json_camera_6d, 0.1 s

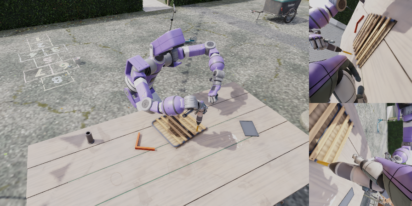R 338 74 1232, 76 58 29, 1 -46 89, 0, tips 71 93 79, 21 35 82, 5 37 72, -12 43 47. L 461 3 1486, 31 90 30, 74 -43 51, 4, tips 18 -33 106, 18 -61 108, 6 -44 75, -10 -40 66. Base. Camera 1063, -1 -76 -64
{"right": {"position": [0.338, 0.074, 1.232], "rotation": [-0.646, 0.677, 0.352, 0.008, -0.456, 0.890], "gripper": 0.000, "thumb": [0.071, 0.093, 0.079], "index": [0.021, 0.035, 0.082], "middle": [0.005, 0.037, 0.072], "ring": [-0.012, 0.043, 0.047]}, "left": {"position": [0.461, 0.003, 1.486], "rotation": [-0.594, -0.066, 0.802, 0.743, -0.428, 0.515], "gripper": 0.004, "thumb": [0.018, -0.033, 0.106], "index": [0.018, -0.061, 0.108], "middle": [0.006, -0.044, 0.075], "ring": [-0.010, -0.040, 0.066]}, "base": [0.000, 0.000, 0.000]}

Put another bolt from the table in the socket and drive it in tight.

{"right": {"position": [0.337, 0.073, 1.232], "rotation": [-0.652, 0.673, 0.350, 0.007, -0.456, 0.890], "gripper": 0.000, "thumb": [0.065, 0.095, 0.081], "index": [0.021, 0.034, 0.076], "middle": [0.005, 0.038, 0.065], "ring": [-0.013, 0.045, 0.046]}, "left": {"position": [0.475, 0.001, 1.493], "rotation": [-0.781, -0.103, 0.616, 0.570, -0.520, 0.636], "gripper": 0.004, "thumb": [0.018, -0.033, 0.106], "index": [0.018, -0.061, 0.108], "middle": [0.006, -0.044, 0.075], "ring": [-0.010, -0.040, 0.066]}, "base": [0.000, 0.000, 0.000]}
